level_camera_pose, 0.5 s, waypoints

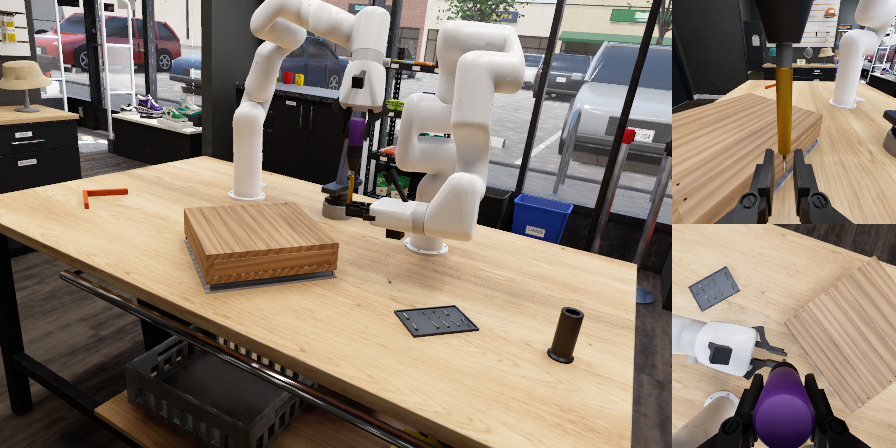R 66 181 1155, -7 93 -36, -98 0 20, 36. L 85 372 1140, -89 8 44, 44 0 90, 17. Camera 522, 3 34 94, 100 -9 0
R516545539493593464402500520036 L521593535411508544544500590017

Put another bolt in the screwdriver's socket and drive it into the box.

R516544539493593464402500520000 L523593534411508544544500590010
